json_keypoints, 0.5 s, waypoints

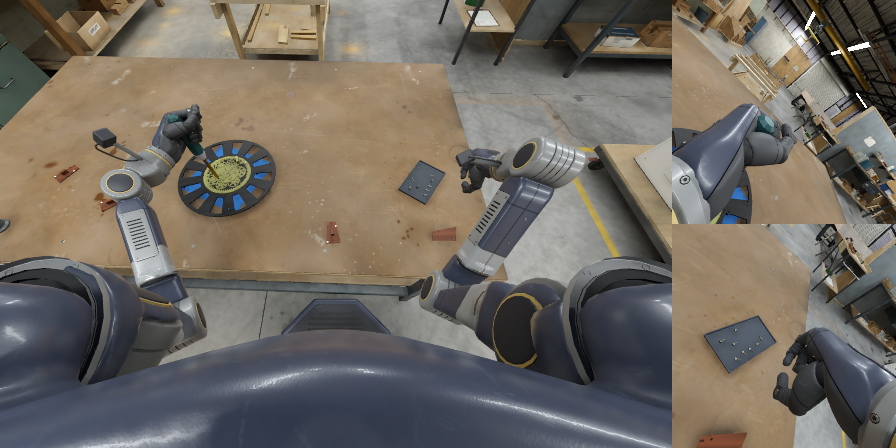R 452 -333 872, 0 0 -100, 98 -18 0, 4, tips 17 33 106, 18 61 108, 7 44 74, -9 40 66, -21 39 60. L 567 311 977, 50 -87 -3, -87 -49 -5, 0, tips 34 -66 102, 20 -41 66, 6 -39 66, -9 -34 62, -23 -32 59. Base. Head 0 64. Camera 95 1 1352, 44 0 -90, 0 -100 0
{"right": {"points": [451.9, -332.3, 991.5, 440.5, -330.4, 871.5, 463.7, -334.6, 871.6], "thumb": [17.3, 33.5, 106.0], "index": [18.3, 60.6, 107.6], "middle": [6.6, 43.6, 73.8], "ring": [-9.5, 40.4, 65.6], "little": [-21.1, 38.9, 59.8]}, "left": {"points": [507.5, 414.9, 980.8, 558.2, 305.8, 976.9, 575.6, 315.6, 977.9], "thumb": [34.4, -65.6, 101.9], "index": [20.4, -40.7, 65.8], "middle": [5.9, -39.0, 66.3], "ring": [-9.2, -33.6, 61.8], "little": [-22.5, -32.4, 58.8]}, "base": [0.0, 0.0, 0.000], "head": [0.001, 1.111]}

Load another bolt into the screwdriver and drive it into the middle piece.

{"right": {"points": [451.9, -332.3, 991.8, 440.4, -330.3, 871.8, 463.9, -334.5, 871.8], "thumb": [17.3, 33.3, 106.1], "index": [18.3, 60.7, 107.7], "middle": [6.5, 43.7, 73.3], "ring": [-9.5, 40.5, 65.2], "little": [-20.9, 38.9, 59.9]}, "left": {"points": [506.6, 413.6, 979.7, 557.4, 304.5, 975.2, 574.7, 314.4, 976.2], "thumb": [33.5, -68.2, 99.7], "index": [20.5, -46.7, 54.8], "middle": [4.8, -45.0, 55.3], "ring": [-9.9, -41.6, 56.0], "little": [-22.6, -42.3, 49.7]}, "base": [0.0, -0.1, 0.000], "head": [-0.001, 1.110]}
